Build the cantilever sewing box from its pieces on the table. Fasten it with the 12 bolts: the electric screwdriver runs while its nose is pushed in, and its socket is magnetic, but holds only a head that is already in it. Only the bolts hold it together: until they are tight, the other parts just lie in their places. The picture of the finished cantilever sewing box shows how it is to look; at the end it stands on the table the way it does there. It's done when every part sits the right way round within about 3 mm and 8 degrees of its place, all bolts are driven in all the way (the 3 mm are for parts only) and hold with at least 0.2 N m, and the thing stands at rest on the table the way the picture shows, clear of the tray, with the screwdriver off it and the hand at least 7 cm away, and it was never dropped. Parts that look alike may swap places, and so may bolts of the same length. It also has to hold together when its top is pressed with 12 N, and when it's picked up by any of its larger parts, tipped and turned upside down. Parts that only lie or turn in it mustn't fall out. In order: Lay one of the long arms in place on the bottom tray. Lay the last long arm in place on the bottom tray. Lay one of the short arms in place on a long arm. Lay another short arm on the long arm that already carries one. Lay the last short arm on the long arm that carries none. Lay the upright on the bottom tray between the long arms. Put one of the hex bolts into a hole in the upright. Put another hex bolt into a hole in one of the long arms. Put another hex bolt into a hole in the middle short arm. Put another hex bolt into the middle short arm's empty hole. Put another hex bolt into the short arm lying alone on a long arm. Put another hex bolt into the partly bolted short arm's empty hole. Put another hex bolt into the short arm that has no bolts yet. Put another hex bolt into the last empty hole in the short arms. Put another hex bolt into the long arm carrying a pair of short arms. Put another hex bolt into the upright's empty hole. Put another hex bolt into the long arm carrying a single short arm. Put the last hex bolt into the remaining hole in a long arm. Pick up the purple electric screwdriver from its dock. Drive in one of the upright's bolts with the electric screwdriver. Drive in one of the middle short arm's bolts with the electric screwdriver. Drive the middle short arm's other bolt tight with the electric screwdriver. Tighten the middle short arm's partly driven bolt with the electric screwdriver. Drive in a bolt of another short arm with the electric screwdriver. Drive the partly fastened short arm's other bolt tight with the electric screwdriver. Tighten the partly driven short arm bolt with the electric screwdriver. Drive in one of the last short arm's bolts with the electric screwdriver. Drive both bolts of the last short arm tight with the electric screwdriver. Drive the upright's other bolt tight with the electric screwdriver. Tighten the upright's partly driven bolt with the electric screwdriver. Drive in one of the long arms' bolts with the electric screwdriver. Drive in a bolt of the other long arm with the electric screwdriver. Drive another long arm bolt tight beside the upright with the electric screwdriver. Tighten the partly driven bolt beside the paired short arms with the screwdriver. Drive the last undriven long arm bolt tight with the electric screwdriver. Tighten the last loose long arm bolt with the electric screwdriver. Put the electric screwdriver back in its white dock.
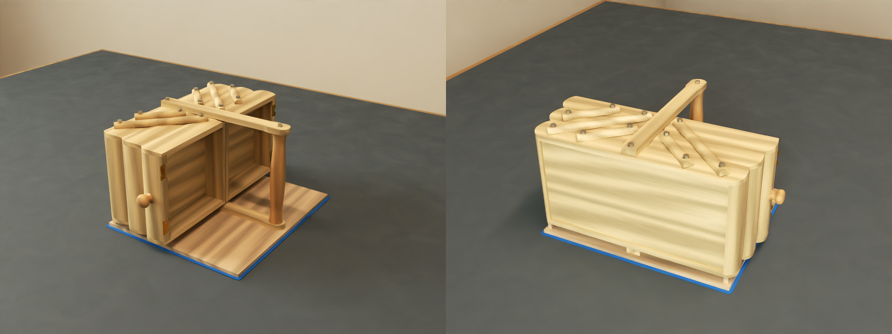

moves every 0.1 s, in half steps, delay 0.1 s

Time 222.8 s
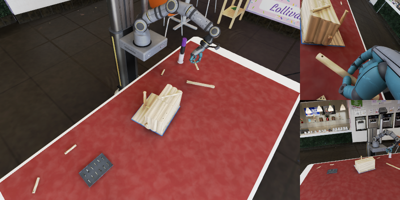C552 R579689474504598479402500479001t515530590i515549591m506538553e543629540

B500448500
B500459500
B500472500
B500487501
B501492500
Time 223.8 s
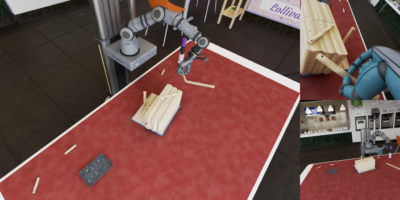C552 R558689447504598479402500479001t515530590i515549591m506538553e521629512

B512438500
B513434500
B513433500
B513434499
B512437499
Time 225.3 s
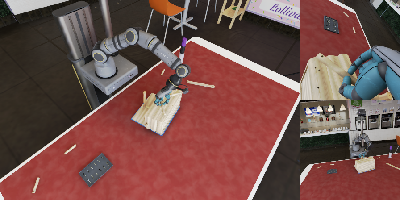C552 R524689390504598479402499479001t515530590i515549591m506538553e487629456

hold
hold
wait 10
R499514498t500505497
R497530497
R495544497498500500500
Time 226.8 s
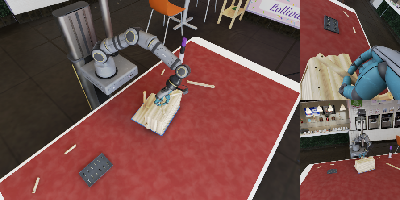C552 R524691390504598479402499479001t515530590i515549591m506538553e487629456

R495546497
R497540497
R499530498
R498516500
R498508500
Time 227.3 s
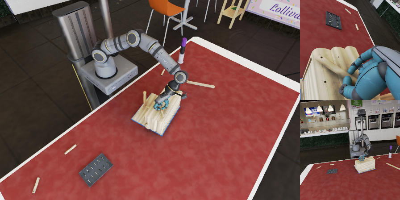C552 R523699390504598478402499479001t515530590i515549591m506538553e489631456

hold
Ri501496499
hold
hold
Ri500495498
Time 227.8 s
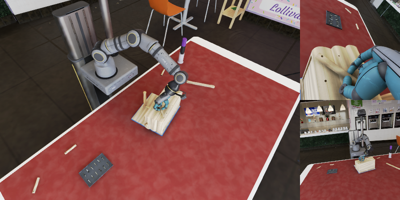C552 R523700390504598478402499479000t515531589i516550592m506538553e489632456

R500502498500498498500
R498504500
Rt501505498
R500506500
R500506498
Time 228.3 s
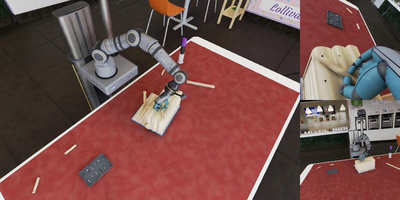C552 R523700390505597478402500478001t515530589i515549591m506538553e489631457

R502508499
hold
hold
R500506498
R497506495
R497504495
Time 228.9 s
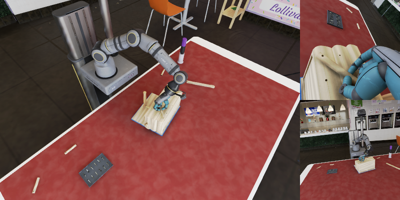C552 R523700390505597478402500478000t515531589i515549591m506538553e489632456

hold
R499504496
R503504497
hold
R503506497
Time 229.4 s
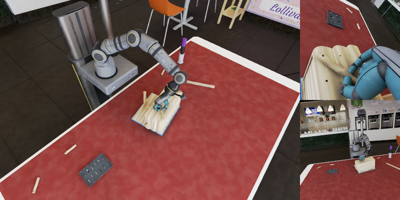C552 R523700389505597478402500478000t515531589i515549591m506538553e489632456

hold
R497506497
R497506495
hold
hold
R499506494
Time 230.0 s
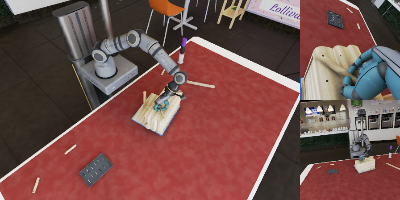C552 R523700389505597478402500478000t515530589i515549591m506538553e489632456

R501504494
hold
hold
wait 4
Re507508506
hold
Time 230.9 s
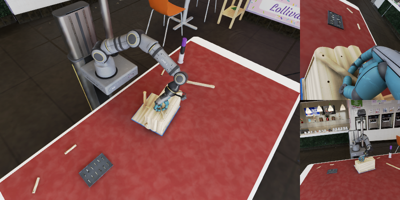C552 R523700389505597478402500478000t515530589i515549591m506538553e489632456

hold
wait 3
R498506500
hold
hold
hold
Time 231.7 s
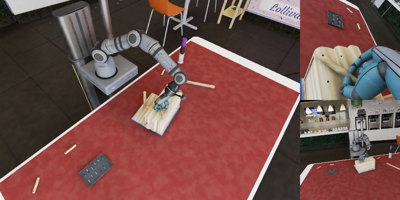C552 R523700389505597478402500478000t515530589i515549591m506538553e490633457

R500504500
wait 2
R500506502
R498506501
R496506501
hold
R498504500i501497499
R502504500
hold
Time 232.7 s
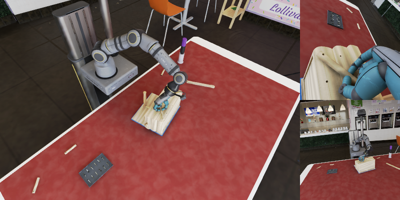C552 R523701389505597478402500478000t516530589i515549591m506538553e490632457

R501504502
Ri500496499
R498504501
hold
R498506501
R498506501
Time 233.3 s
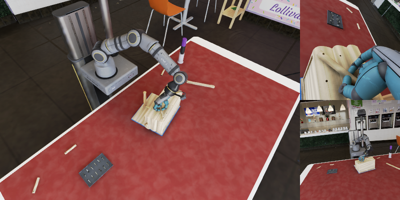C552 R523701389505597478402500478000t516531589i515549591m506538553e490632457

R499506504
hold
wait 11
Rt499504498
Rt500502500i500499500
Rt500499500i500501500
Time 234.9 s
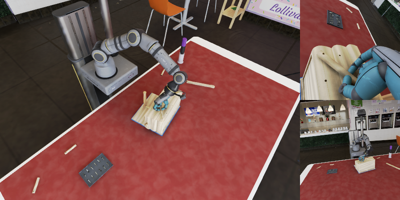C552 R523701390505597478402500478000t516531589i515549591m506538553e489632458

hold
Rt500498500i500502500
Rt500497500i500503500
R500504500t499496501i499504501
hold
